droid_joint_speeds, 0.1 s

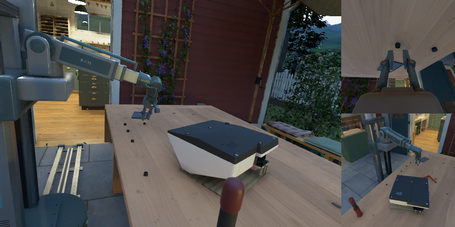R joints 3 75 23 53 21 -83 -113, 544 53 807, -10 37 -93, -96 -27 0, 24. Torso joints 668. Base. Camera 263 -1073 1163, 35 90 -26, 94 -34 10

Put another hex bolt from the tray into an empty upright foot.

[-0.02, 0.01, -0.002, -0.002, -0.04, 0.01, 0.03, 0.75, 0.000, 0.000, 0.000, 0.00]
